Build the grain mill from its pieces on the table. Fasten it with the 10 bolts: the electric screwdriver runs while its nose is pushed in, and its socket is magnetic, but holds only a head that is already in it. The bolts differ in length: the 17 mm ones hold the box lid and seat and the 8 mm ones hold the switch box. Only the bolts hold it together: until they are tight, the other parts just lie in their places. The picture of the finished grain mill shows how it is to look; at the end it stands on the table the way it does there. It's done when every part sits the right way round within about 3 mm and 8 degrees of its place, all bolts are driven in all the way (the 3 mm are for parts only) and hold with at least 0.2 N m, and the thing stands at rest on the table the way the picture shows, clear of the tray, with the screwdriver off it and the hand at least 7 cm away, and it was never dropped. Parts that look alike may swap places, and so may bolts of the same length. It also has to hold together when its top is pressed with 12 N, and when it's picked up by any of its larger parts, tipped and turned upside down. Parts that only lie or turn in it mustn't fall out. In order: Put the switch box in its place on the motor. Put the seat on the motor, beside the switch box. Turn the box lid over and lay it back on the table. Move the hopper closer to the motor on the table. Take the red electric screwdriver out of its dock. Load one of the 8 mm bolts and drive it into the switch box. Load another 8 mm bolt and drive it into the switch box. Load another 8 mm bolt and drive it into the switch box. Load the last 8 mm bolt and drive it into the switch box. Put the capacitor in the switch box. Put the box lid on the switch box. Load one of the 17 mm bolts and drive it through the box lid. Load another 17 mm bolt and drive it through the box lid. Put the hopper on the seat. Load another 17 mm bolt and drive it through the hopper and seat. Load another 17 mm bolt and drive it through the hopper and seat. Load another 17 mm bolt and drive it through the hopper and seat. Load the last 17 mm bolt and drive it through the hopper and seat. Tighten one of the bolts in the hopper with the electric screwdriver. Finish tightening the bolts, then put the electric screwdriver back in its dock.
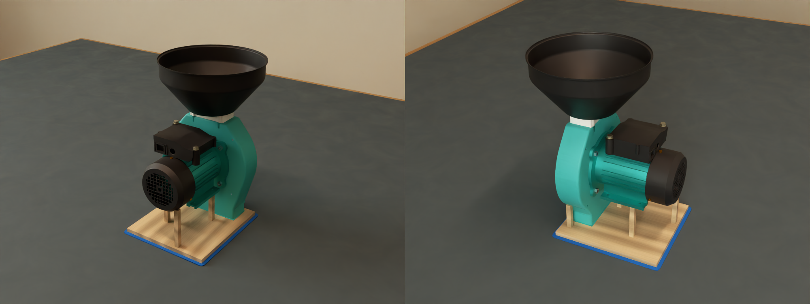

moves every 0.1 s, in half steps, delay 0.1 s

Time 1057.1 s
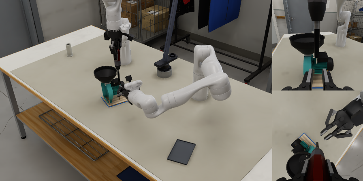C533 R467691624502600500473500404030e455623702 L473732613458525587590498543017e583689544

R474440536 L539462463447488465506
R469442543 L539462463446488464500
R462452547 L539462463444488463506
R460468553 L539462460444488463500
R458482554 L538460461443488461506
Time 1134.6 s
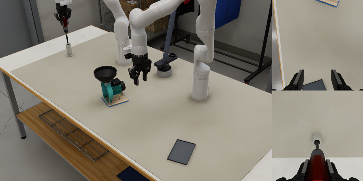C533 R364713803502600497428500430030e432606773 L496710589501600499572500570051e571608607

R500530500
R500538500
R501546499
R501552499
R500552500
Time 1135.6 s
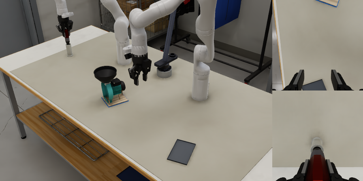C533 R364735803503600497428500430030e422611776 L496710589501600499572500570051e571608607

R500510500
R501508501
R500504500
R500502500
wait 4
Re513498541
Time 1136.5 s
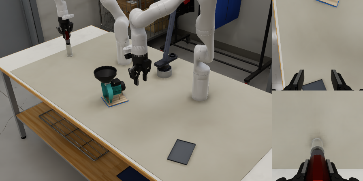C533 R364738803503600497428500430030e421611776 L496710589501600499572500570051e571608607

hold
R500504500499500501520
hold
hold
hold
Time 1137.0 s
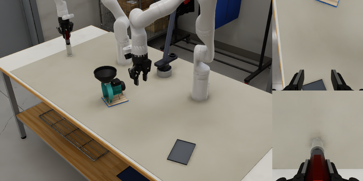C533 R364738803503600497428500430031e423611781 L497710589501600499572500570051e571608607

R500500500
hold
hold
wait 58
R500498500500500500505
R500494500
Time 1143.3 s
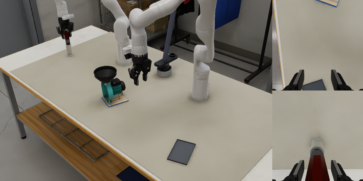C533 R364738803503600497428500430050e423611781 L496710589501600499572500570051e571608607

R499484501500500500508
R499474501
R497464500500500500511
R497454500
R497448500499500499508
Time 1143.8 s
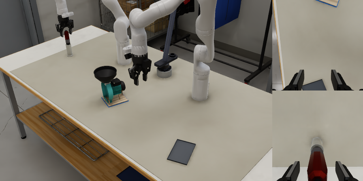C533 R364733803503600497428500430073e425610781 L496710589501600499572500570051e571608607

R499450501
R500458503500500497503
R500468503
R500478503
R501490501500500500500
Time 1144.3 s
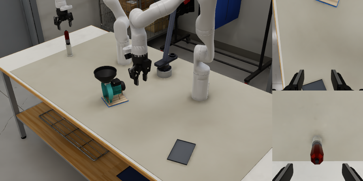C533 R363721803504600497428500430085e429608780 L496710589501600499572500570051e571608607

hold
hold
hold
hold
hold
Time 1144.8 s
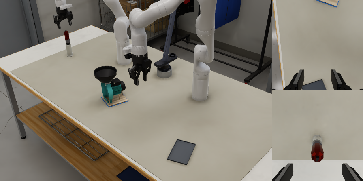C533 R363720803503600497428500430085e430608779 L496710589501600499572500570051e571608607

hold
hold
hold
hold
hold
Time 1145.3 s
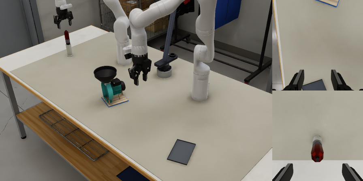C533 R363720803503600497428500430085e430608780 L496710589501600499572500570051e571608607

done
